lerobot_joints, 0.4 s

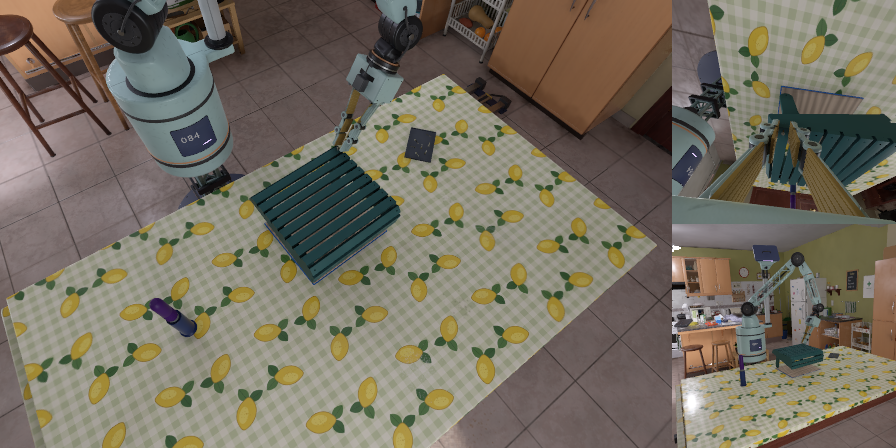R joints -52 45 118 -29 44 164, 454 352 196, 3 -51 -86, 100 6 0, 20. Torso joints 232. Base. Camera 1074 -116 1050, -40 29 -87, 58 82 0
{"j1.pos": -51.8, "j2.pos": 45.2, "j3.pos": 118.4, "j4.pos": -29.2, "j5.pos": 44.3, "j6.pos": 164.2, "grip.pos": 12, "t1.pos": 231.5, "forward.pos": 0.0, "left.pos": 0.0, "turn_left.pos": 0.0}

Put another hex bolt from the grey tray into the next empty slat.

{"j1.pos": -53.1, "j2.pos": 45.3, "j3.pos": 116.6, "j4.pos": -28.7, "j5.pos": 46.4, "j6.pos": 161.3, "grip.pos": 12, "t1.pos": 231.5, "forward.pos": 0.0, "left.pos": 0.0, "turn_left.pos": 0.0}
